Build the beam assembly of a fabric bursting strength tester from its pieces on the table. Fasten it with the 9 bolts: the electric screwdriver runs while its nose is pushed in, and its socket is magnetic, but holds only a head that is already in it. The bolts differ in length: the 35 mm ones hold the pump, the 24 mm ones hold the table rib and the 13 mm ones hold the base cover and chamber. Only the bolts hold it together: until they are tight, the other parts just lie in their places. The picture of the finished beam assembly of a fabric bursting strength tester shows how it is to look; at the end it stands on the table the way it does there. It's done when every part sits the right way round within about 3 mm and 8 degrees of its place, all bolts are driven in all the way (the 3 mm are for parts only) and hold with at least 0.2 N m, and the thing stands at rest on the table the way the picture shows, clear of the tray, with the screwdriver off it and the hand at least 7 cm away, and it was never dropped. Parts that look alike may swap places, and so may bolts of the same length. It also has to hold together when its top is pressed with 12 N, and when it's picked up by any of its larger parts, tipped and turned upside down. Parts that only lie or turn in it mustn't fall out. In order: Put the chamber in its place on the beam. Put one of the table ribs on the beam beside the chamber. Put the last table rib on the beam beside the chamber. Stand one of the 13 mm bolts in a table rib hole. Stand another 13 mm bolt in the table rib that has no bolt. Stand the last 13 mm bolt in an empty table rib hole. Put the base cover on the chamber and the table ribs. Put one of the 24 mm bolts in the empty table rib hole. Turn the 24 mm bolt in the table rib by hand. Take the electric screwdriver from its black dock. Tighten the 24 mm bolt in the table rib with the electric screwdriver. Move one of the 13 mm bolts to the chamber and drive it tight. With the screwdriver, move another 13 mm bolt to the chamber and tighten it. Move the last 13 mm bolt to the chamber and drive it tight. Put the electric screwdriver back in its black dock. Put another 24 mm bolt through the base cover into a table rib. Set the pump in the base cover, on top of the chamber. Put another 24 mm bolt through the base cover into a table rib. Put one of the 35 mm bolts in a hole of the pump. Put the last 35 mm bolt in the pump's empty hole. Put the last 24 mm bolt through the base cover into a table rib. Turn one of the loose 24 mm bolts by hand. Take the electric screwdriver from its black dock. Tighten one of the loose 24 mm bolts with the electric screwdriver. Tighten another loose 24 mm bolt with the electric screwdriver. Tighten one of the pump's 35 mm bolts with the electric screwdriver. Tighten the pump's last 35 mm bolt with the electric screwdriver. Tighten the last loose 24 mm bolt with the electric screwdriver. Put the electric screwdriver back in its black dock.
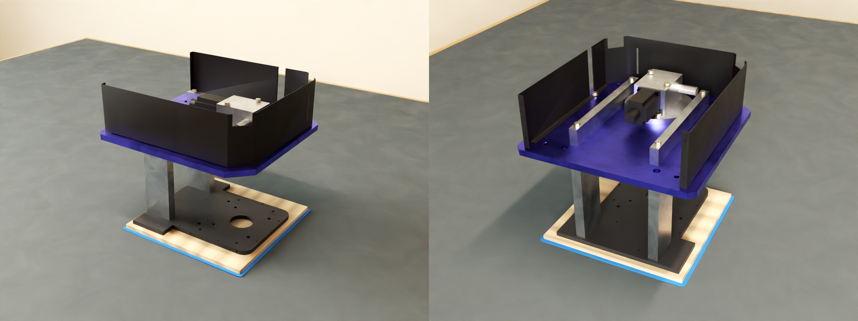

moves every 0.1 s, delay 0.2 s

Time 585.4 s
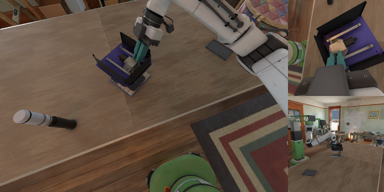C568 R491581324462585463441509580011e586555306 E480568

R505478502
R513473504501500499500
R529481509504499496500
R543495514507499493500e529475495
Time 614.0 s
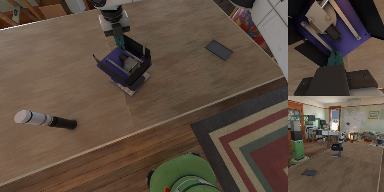C568 R472585345500600500403500476006e554517320 E480568

R501501499500558499500e499498500
R501500499499558499500
R500500499500557500500e499497500
R500501500500557500500
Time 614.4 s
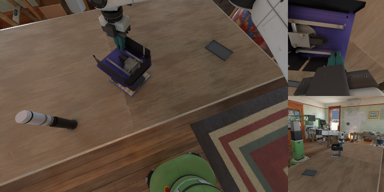C568 R472587345500600500417500555006e554518320 E480568

R500501500500558500500e500498500
R500501500500558500500
R499501499500558500500e499497500
R500500499500558500500
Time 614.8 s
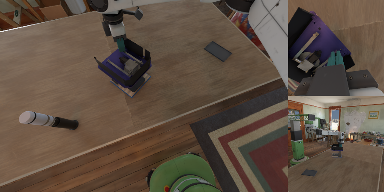C568 R472589346500600500487500599006e554519320 E480568

R500500499500557500500e500497500
R500500499500557500500e500496499
R500500499500558500500
R500500499500558500500e500498499
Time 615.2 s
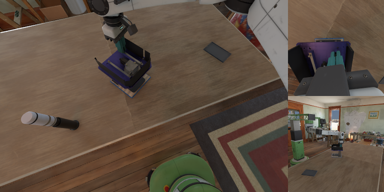C568 R472591346500600500566500575006e553520320 E480568

R501500500500558500500e500496499
R501499500500557500500e500495499
R500500501500557501500e500497500
R500500501500558500500e500498500
